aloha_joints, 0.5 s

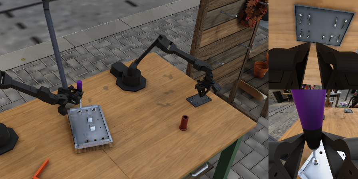R joints 64 3 121 100 39 60, 150 7 948, -25 91 -34, 96 27 0, 31. L joints -30 31 76 4 73 -33, 492 705 822, 3 -5 -100, 3 100 -5, 12. Camera 1455 -764 2194, -58 52 -63, 63 77 7
[-0.523, 0.543, 1.329, 0.062, 1.276, -0.576, 0.18, 1.122, 0.051, 2.108, 1.746, 0.677, 1.055, 0.47]

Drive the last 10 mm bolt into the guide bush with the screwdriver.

[-0.537, 0.623, 1.278, -0.008, 1.236, -0.622, 0.18, 1.122, 0.051, 2.109, 1.746, 0.677, 1.055, 0.32]
